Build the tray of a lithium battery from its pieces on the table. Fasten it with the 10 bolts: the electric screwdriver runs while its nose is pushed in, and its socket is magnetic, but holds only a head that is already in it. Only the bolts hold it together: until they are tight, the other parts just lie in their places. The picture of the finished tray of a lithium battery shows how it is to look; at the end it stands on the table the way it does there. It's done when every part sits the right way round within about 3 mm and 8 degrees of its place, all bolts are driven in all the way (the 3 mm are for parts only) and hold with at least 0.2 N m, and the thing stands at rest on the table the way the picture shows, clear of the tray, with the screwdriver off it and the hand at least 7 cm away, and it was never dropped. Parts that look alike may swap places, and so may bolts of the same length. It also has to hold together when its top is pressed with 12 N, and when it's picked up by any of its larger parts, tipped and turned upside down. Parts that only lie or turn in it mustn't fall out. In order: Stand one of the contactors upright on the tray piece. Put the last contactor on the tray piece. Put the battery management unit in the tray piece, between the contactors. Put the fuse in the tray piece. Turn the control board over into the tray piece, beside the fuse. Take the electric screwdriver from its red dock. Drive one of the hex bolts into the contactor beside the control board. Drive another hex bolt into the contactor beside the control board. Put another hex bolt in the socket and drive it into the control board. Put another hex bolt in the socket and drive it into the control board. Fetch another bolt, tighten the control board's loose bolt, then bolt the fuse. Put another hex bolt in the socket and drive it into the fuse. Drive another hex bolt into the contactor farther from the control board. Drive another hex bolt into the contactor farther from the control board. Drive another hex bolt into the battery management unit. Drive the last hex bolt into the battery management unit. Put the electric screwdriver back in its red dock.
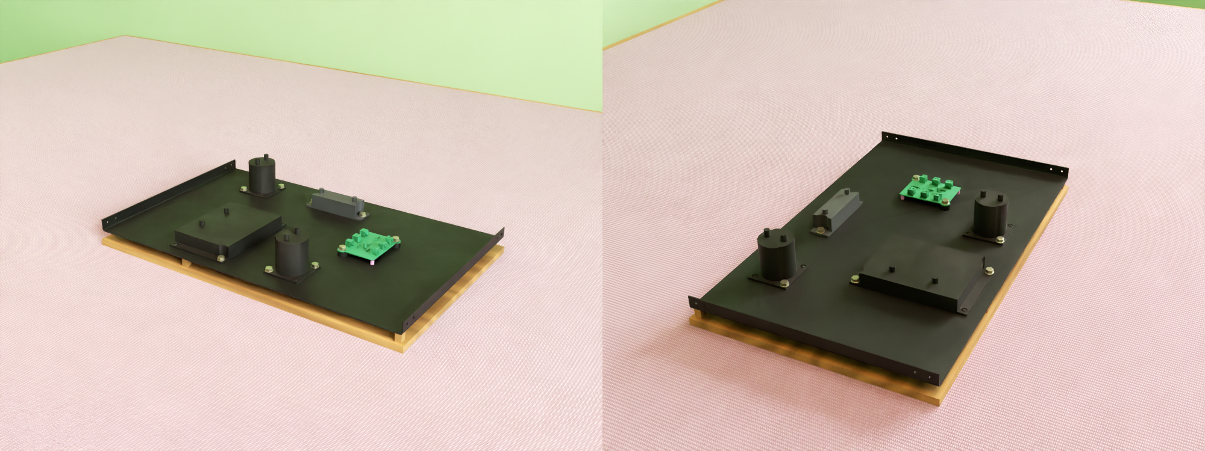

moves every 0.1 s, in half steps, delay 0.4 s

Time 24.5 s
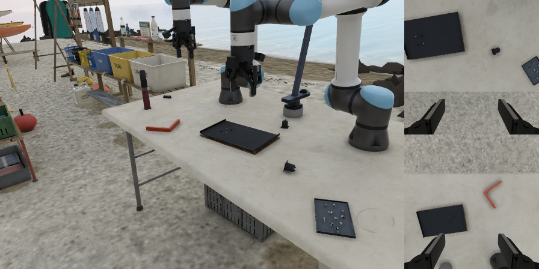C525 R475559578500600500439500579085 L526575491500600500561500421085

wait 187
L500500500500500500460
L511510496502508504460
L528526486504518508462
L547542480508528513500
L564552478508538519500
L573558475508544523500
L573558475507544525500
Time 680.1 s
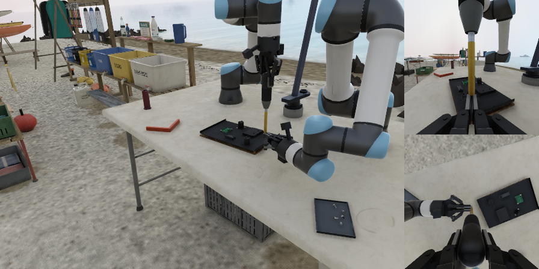C525 R551572509500600500461500592036 L552624506461500592592500539003

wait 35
L500502500500500500505
R502498501
hold
hold
hold
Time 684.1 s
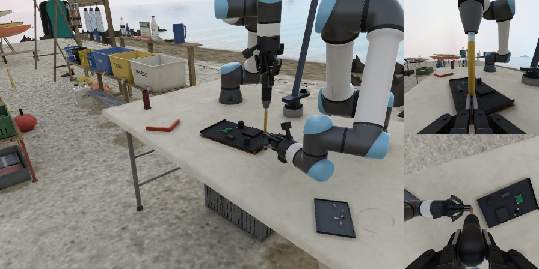C525 R551572509500600500461500592036 L552624506461500592592501539003

hold
L501498498
hold
R500496500 L503500492
R500492500 L506502485
R499488502 L511502471496500499500
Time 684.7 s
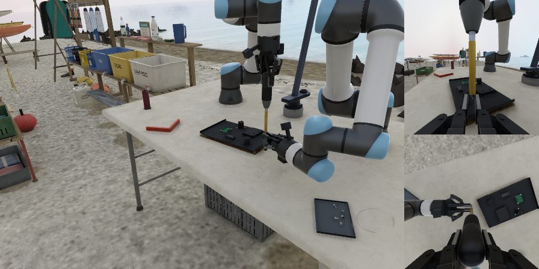C525 R551572509500600500461500592036 L552624506461500592592501539011

R492486507 L518502456485500496500
R483488520 L527502440473500493500
R467500541 L533504425460502490500
R454512558 L537506413450504487500
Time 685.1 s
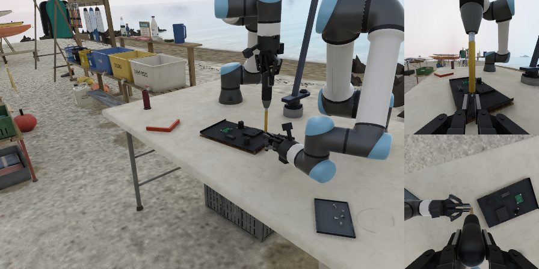C525 R551571509500600500461500592036 L553624505461500592592500539011

R449522569 L539510407444504485500
R444526575 L540512405441504486500
R441526576 L541510408442506484500
R441528573 L540508405442506484500
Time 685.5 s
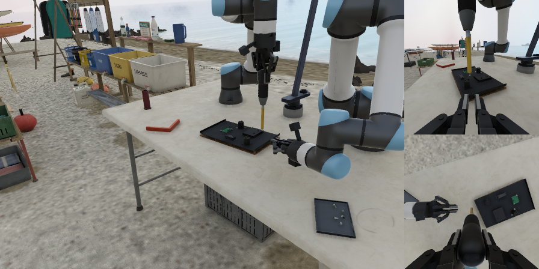C525 R547570514500600500461500592036 L558625492462519591592504538011

R449530565 L537508403442506484500
R460534550 L537510403443508483500
R476540532 L540508405443508480500
R490540517 L542508407443508480500
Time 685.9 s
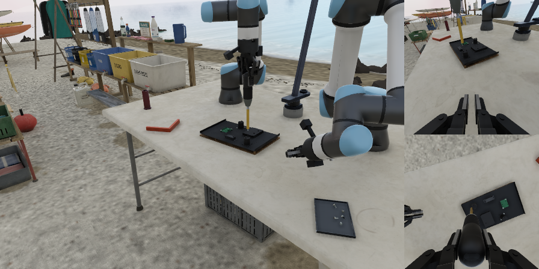C525 R535576530501600499461501592036 L567627471468557576594509533011

R495532506 L540508405443510480500
R497522500 L537512410447510481500
R498514499 L534514418453508483500
L528518436461506486500
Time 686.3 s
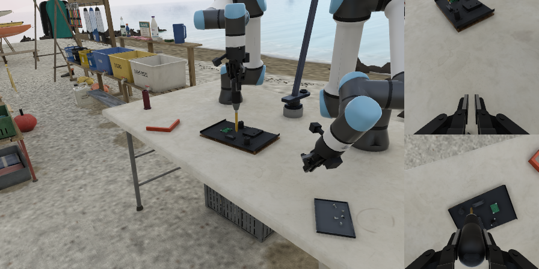C525 R526586541500600500461500592036 L577629447482589542597508523011

L515524464476504489500
R500498500 L506522485488502493500
L502514497494502498500
hold
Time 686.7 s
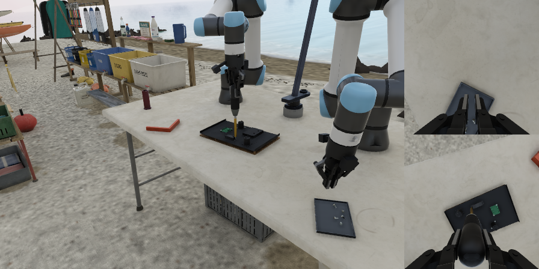C525 R525590542500600500461500592036 L584631430495599512599503516011

hold
hold
hold
hold
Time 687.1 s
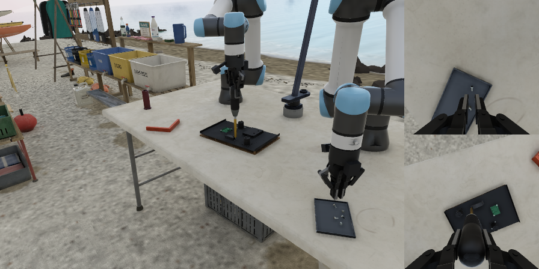C525 R525591542500600500461500592036 L587635425500600501599500514011

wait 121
R498498499 L500506500500498500500
R497500500 L500516500500496500500
R497504500 L502524501500494500500
R499504502 L501526498500494500500
R500504500 L501524498500494500500
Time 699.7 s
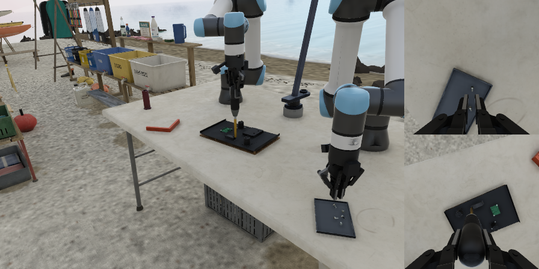C525 R525591542500600500461500592036 L587635425499600500599500514011

R500504500 L500520500
L500514500500498500500
R500500500 L500510500
R500500500 L500506500
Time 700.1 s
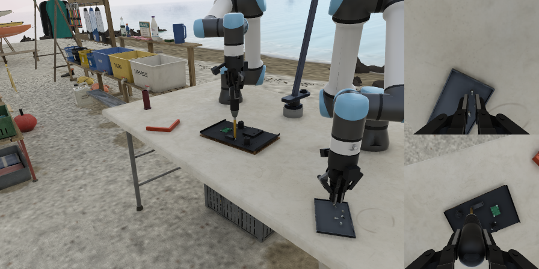C525 R525592542500600500461500592036 L587639425500600501599500517011

L500506500
hold
hold
hold
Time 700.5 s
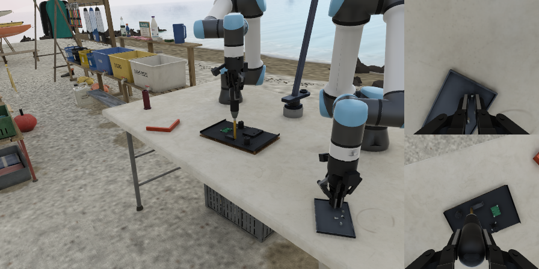C525 R525593542500600500461500592036 L587643425500600501598500519011

hold
hold
hold
hold
hold
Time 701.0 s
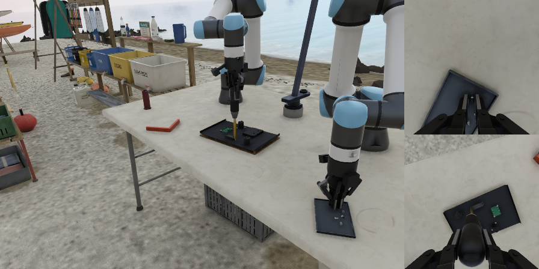C525 R525593542500600500461500592036 L587644425500600501598500519011

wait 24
L500500500500500500489
R500500500
R500502500
R500506500
R500508500
R500506500
R500508500
R500508500 L500498503
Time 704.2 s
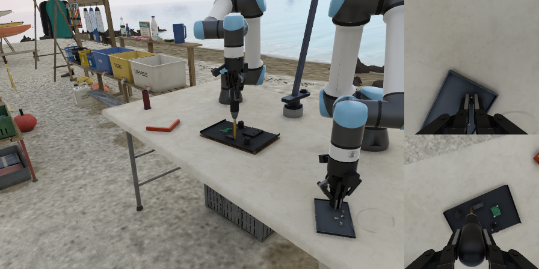C525 R525593542500600500461500592036 L587644425500600501598500519006

L501498506
L499500504
R500508500 L499502504
hold
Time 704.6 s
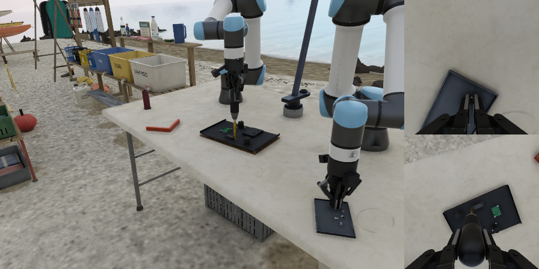C525 R525594542500600500461500592036 L587644425500600501598500519006

R500508500 L500500500500500500514
L500500500500500500504
R500508500
hold
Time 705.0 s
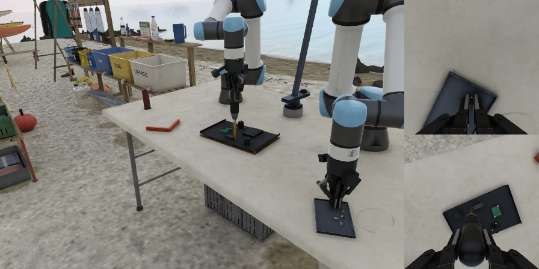C525 R525594542500600500461500592036 L587643426500600501598500519006

R499508502
hold
R500508500 L501500498
R500510500 L501500496
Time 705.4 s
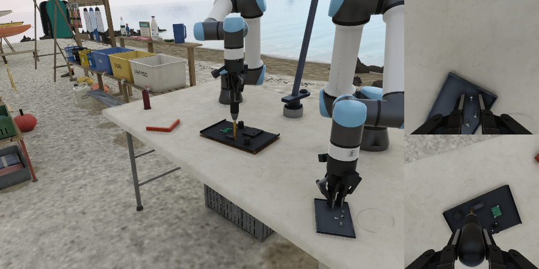C525 R525595541500600500461500592036 L587643426500600501598500519020

L502500494
L502500494
L502500494
hold
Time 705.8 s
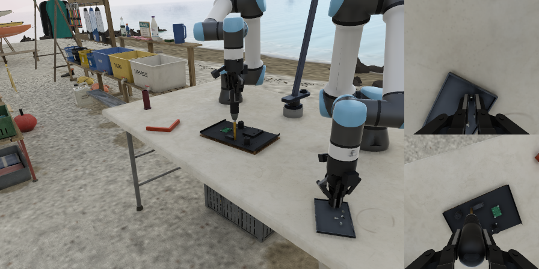C525 R525595542500600500461500592036 L587643426500600501598500519010

hold
hold
hold
hold
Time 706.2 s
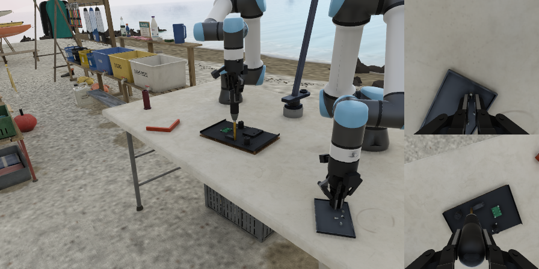C525 R525595542500600500461500592036 L587643425500600501598500519010

hold
hold
hold
hold
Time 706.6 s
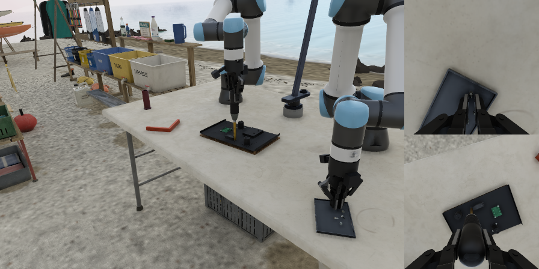C525 R525595542500600500461500592036 L587643425500600501598500519010

hold
hold
hold
hold
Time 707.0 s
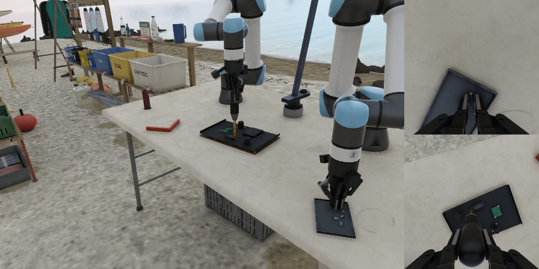C525 R525595542500600500461500592036 L587643425500600501598500519010

hold
hold
hold
hold
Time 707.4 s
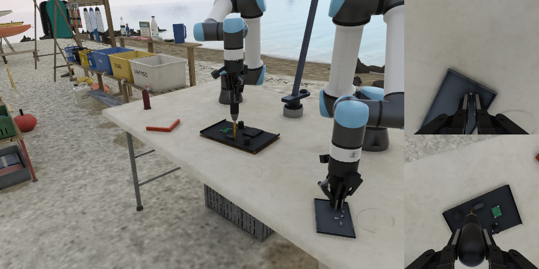C525 R525595542500600500461500592036 L587643425500600501598500519010

hold
hold
hold
hold
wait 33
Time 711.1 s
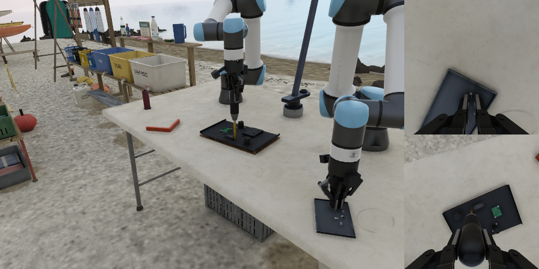C525 R525595542500600500461500592036 L587643425500600501598500519010

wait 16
R500502500 L500500500496500499500
R500498500 L500500500491500498500
R500490500 L498500499491500498500
R501482498
R501464498
R503452500
R501448498
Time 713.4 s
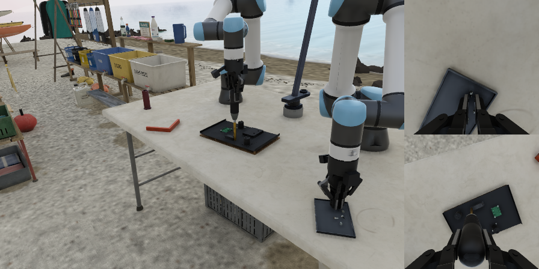C525 R525594542500600500461500592036 L587643425500600496598500519010

R501452498
R501468498
hold
R500498500
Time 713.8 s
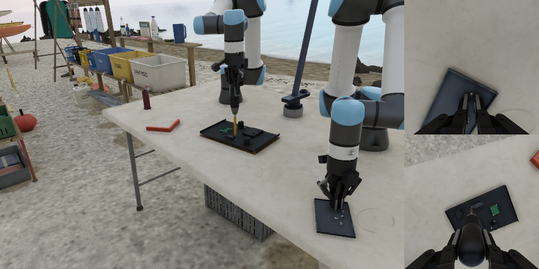C525 R525586541500600500461500592036 L587643425501600496598500519010

hold
hold
hold
hold
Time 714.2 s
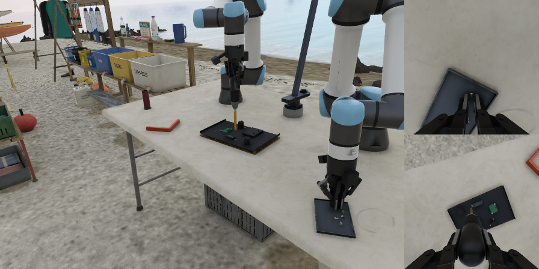C525 R525582541500600500461500592036 L587643425501600496598500519010

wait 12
L500500500500500500490
hold
hold
hold
hold
hold
hold
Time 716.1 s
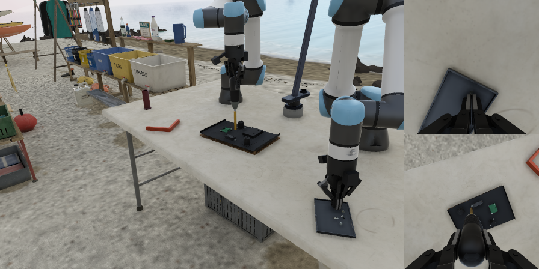C525 R525582541500600500461500592036 L587643425500600496598500519002

hold
L500500500500500500507
hold
hold
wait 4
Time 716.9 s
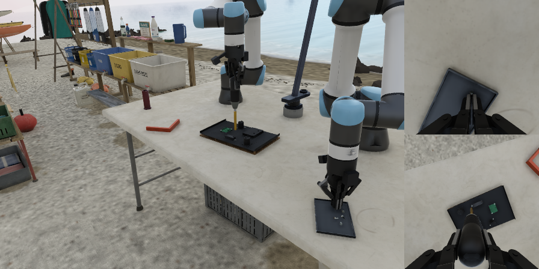C525 R525582541500600500461500592036 L587643425501600496598500519002

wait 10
L500502500
L500504500
hold
hold
L502498501
L502492501500500500490
L500484500
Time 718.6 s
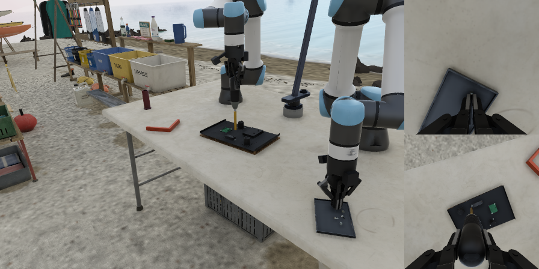C525 R525582541500600500461500592036 L587643425500600496598500519002

L498478499
L498474499
L500474500
L500480500
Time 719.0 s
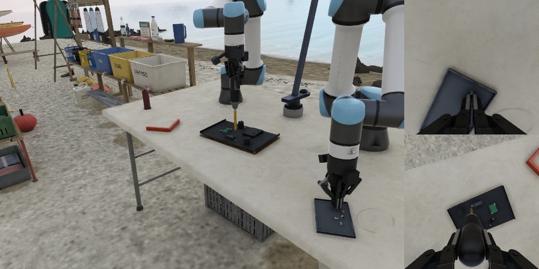C525 R525582541500600500461500592036 L587642425500600496598500519002

L500488500
L500496500
hold
hold
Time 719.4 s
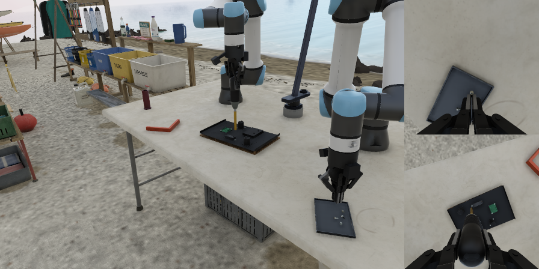C525 R525582541500600500461500592036 L587637425500600496598500519002

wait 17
L497492508503500502500
L491480523511498506500
L482474544523496509500
L470478567538496513500
L462484589548494519500
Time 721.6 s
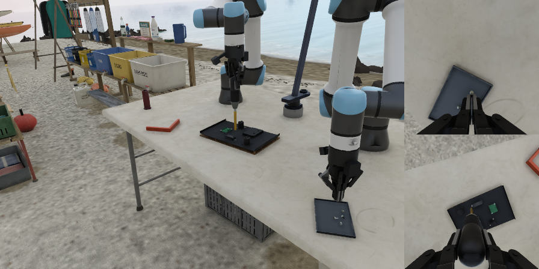C525 R525582541500600500461500592036 L587636425500600496598500519002

L458486601554494521500
L456488602556494519500
L456490602557494520500
L457488598557494520500
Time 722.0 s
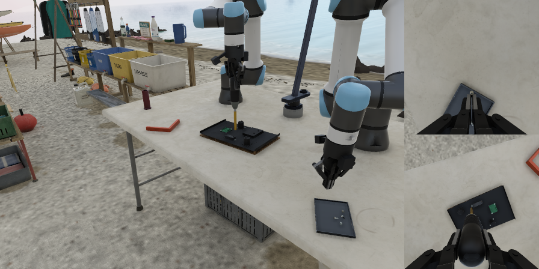C525 R525582541500600500461500592036 L582632437492598516597504522002

L458486596557494520500
L457486598557496517500
L459486602557496517500
L459486602557496517500
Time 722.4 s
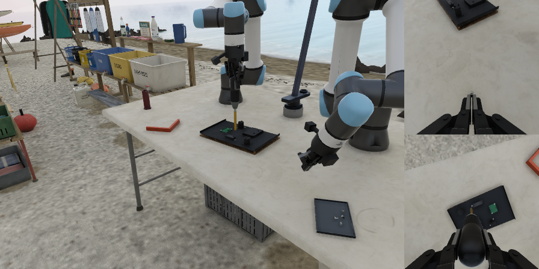C525 R525582541500600500461500592036 L573629459477583552595508529002

L459488599557496517500
L458490596558496516500
L458490591556498515500
L463490577548498513500
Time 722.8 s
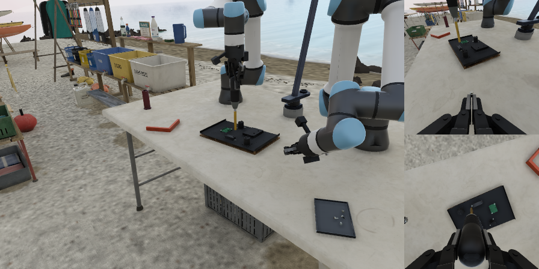C525 R525582541500600500461500592036 L564626480467552579593507535002

L476494552534498511500
L486498529522498507508
hold
hold
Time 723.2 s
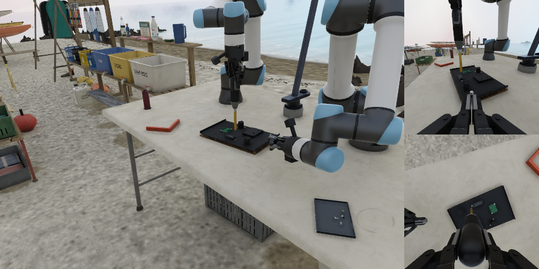C525 R525582541500600500461500592036 L554624501462513592593502538002

L500500500
hold
hold
hold
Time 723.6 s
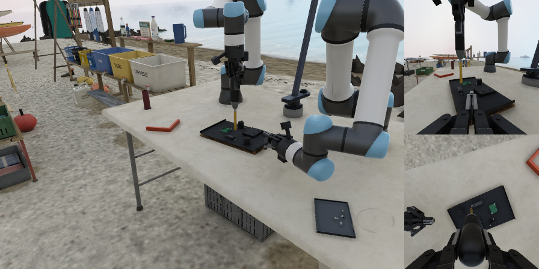C525 R525582541500600500461500592036 L552623506461499592592500539003

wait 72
R504494495
R517486478
R533478459
R543466445
R552458437
R558454431
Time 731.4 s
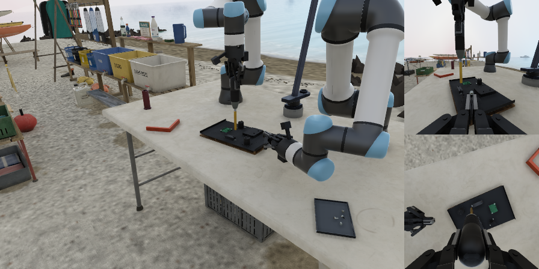C525 R525582541500600500461500592036 L552623507461499592592500539003

R560456430
R557460433
R552468437
R542480447
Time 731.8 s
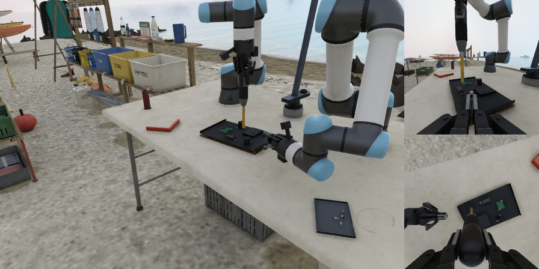C525 R536574528500600500461500592036 L552623507461499592592500539003

R529494461
R517504478
R506512489
R501512496
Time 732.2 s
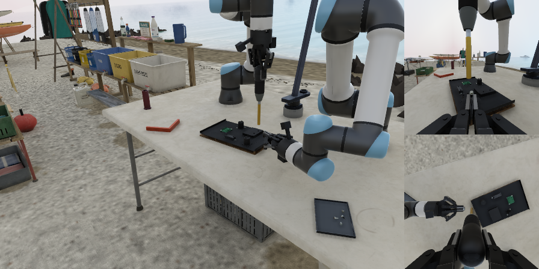C525 R547566515500600500461500592036 L552623507461499592592500539003

R498506499
R498500499
hold
hold
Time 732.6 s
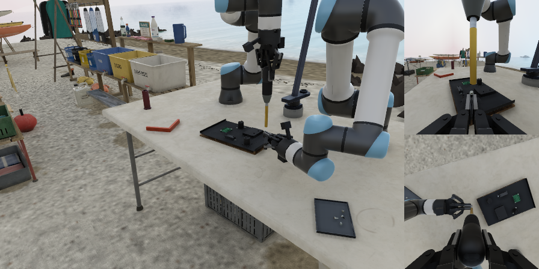C525 R551567509500600500461500592036 L552623507461499592592500539003

hold
hold
hold
hold
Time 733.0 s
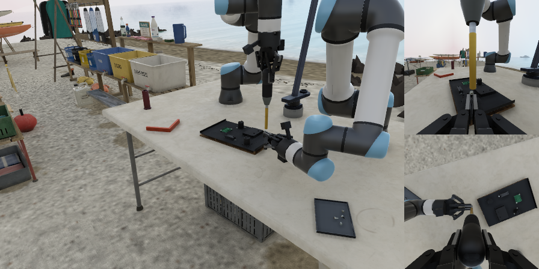C525 R551568509500600500461500592036 L552623507461499592592500539003

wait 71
R500500500
R498502499
R498504499
R500506497
R500506497
R500506500
R499504502
R500504500
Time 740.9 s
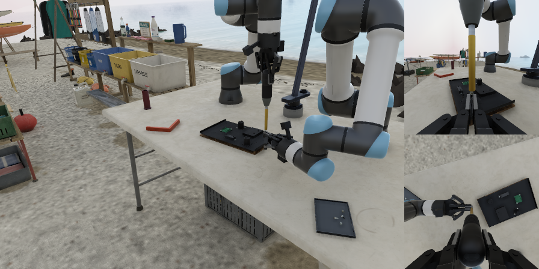C525 R551569508500600500461500592036 L552623507461499592592500539003

R500502500
hold
R500502500
hold
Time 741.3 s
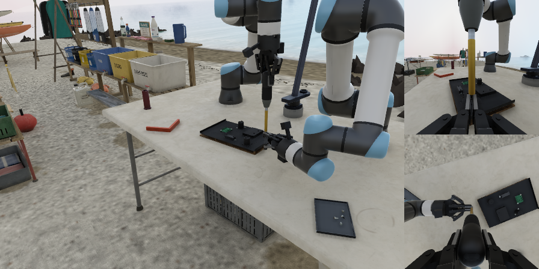C525 R551571508500600500461500592036 L552624507461500592592500539003

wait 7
R499498502
R498496506
hold
hold
R500502500
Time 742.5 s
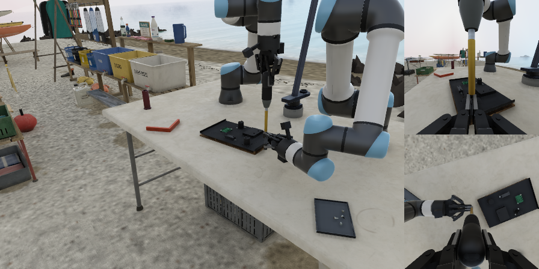C525 R551571508500600500461500592036 L552624507461500592592500539003

R500506500
R500508500
R500510500
hold
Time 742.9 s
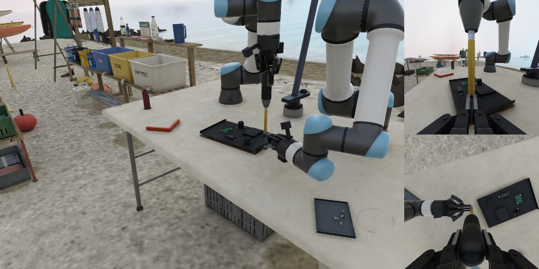C525 R551571509500600500461500592036 L552623507461499592592500539003

R500508500
hold
hold
hold
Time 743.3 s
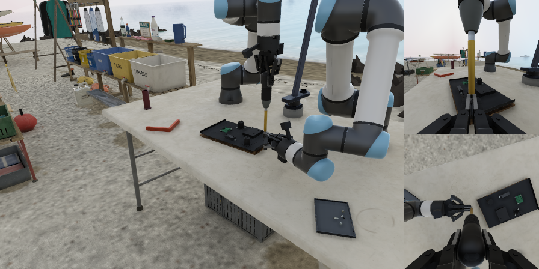C525 R551572509500600500461500592036 L552624507461500592592500539003

R500504500
R500500500
R500496500
R500496500
